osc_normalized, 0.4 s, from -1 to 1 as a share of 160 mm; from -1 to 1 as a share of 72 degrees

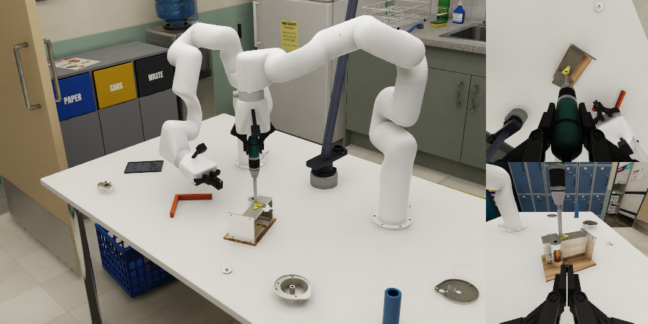R 405 -129 115, 0 98 -19, 100 0 0, 2. L 385 38 290, 0 0 -100, 78 -62 0, 33. Camera 1446 1161 953, -61 -67 -42, -73 69 -5

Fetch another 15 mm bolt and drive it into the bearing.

[0.000, 0.000, 0.000, 0.000, 0.000, 0.000, 1.00, -0.004, -0.004, -0.010, 0.002, 0.001, 0.001, 1.00]
